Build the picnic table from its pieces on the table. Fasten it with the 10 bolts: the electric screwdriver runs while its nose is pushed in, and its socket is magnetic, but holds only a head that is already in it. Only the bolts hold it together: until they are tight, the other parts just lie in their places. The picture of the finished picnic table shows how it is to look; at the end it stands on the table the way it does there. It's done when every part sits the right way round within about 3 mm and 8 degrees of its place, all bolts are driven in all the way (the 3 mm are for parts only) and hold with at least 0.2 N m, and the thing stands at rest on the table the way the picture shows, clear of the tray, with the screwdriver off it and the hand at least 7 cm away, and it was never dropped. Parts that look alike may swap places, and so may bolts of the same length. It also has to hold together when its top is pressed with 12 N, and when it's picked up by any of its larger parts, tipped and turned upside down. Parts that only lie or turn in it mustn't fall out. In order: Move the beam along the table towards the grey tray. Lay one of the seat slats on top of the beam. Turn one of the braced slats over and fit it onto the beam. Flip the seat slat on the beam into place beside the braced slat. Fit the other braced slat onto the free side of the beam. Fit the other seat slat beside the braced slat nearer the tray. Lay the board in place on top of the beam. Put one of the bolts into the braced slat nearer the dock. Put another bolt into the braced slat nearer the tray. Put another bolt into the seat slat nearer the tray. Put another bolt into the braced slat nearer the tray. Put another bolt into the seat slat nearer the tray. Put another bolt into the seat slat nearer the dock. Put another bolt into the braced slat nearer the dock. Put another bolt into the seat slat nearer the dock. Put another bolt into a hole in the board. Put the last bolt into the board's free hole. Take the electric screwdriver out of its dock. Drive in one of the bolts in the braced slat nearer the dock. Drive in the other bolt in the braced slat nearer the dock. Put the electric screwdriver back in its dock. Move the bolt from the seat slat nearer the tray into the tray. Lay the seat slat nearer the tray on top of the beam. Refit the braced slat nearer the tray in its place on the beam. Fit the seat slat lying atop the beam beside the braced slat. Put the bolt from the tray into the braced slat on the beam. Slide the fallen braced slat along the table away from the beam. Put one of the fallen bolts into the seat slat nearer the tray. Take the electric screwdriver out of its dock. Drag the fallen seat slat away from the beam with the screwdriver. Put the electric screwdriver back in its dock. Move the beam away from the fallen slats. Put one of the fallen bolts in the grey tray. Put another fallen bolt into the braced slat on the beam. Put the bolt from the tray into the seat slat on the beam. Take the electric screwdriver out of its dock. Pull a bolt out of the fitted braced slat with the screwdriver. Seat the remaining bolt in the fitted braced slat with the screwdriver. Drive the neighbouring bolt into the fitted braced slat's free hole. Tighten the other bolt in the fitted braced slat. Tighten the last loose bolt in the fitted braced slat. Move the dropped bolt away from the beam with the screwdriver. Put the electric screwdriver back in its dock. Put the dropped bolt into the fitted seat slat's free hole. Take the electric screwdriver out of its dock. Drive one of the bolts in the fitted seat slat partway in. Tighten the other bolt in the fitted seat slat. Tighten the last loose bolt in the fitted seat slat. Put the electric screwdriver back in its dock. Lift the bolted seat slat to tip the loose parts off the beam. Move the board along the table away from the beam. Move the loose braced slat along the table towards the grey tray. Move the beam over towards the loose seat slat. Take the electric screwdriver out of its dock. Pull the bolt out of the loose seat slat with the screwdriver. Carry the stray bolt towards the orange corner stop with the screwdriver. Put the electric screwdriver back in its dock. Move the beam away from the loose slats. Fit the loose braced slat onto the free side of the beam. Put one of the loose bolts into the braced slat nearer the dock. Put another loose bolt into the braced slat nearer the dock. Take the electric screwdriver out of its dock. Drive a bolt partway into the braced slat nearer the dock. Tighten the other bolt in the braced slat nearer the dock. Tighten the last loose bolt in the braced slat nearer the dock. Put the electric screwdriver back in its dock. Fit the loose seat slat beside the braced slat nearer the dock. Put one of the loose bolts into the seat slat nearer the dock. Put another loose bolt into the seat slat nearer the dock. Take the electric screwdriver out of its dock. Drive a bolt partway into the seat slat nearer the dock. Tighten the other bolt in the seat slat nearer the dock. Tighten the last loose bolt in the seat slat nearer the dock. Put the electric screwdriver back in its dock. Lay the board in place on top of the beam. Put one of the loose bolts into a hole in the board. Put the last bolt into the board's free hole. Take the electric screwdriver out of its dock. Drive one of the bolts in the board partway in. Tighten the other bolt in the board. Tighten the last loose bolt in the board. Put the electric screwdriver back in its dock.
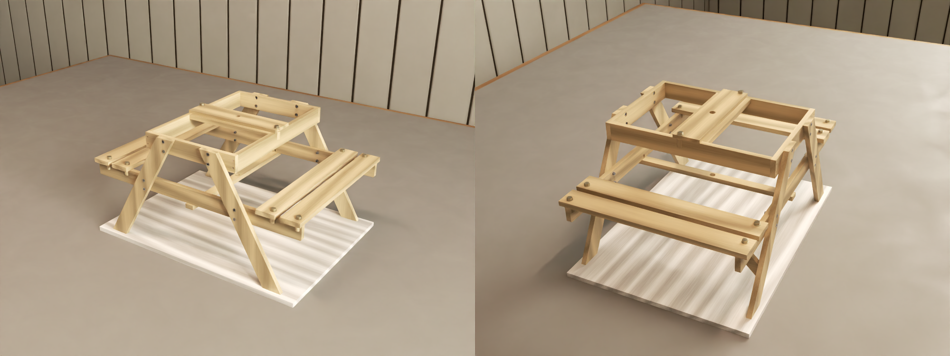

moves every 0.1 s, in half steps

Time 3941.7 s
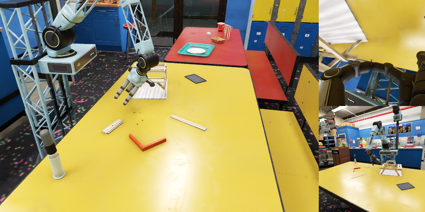C530 R456651583459574553450530419000t500487658i530611668m500509660r470614666e442495580

R501478544531548530500
R501480546531548530500
R500482543531546530500
R498484542531546530500
R499488545531548530500
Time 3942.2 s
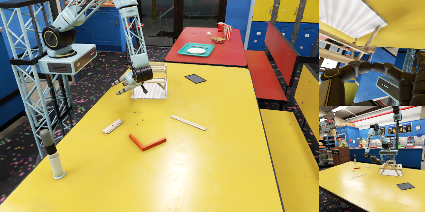C530 R456645596472546584414527457000t500487658i530610668m500509660r470614666e446504568

R498492546530548529500
R499494545530548529500
R496496541529544527500
R495504534523538521500
R497512526518528517500
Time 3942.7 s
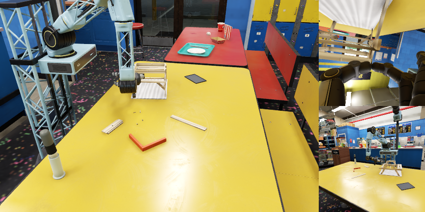C530 R456644607500521598401510497000t500487658i530610668m500509660r470614666e448514556

R499516515512518511500
R499520506506510506500
R498514504
R497510501
hold
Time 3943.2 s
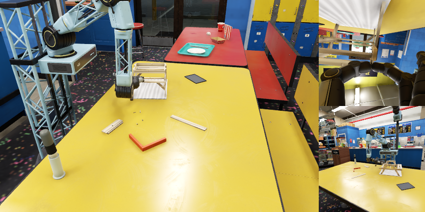C530 R456647608505516599400506504000t500487658i530610668m500509660r470614666e450521552

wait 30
Rm500498499
hold
hold
hold
R498502499
R497504501
R498504499
R500504500
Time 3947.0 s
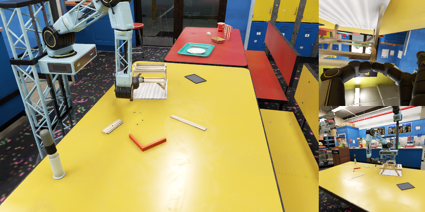C530 R456648608505517598400506504000t500487658i530610668m500509660r470614666e450521551

hold
hold
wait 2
Rt500502498
hold
hold
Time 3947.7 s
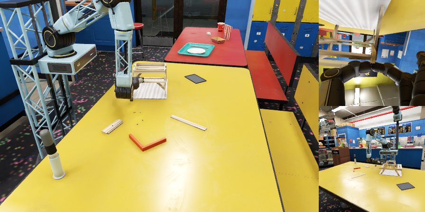C530 R456648608505517598400506504000t500487658i530610668m500509660r470614666e450522551

hold
hold
hold
hold
Rt500502499
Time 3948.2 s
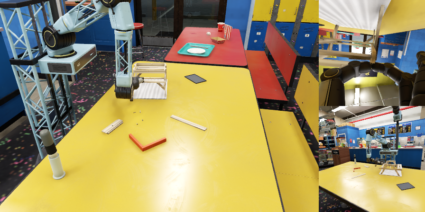C530 R456648608505517598400506504000t500487658i530610668m500509660r470614666e450522551

hold
hold
Rm500497498
R498502499
R497506501
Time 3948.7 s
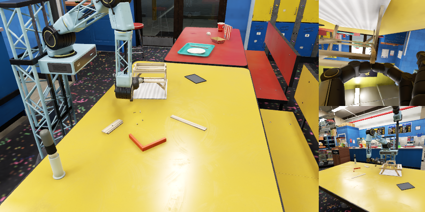C530 R456649608505517598400506504000t500487658i530610668m500509660r470614666e450522551

hold
hold
hold
hold
Re495498493
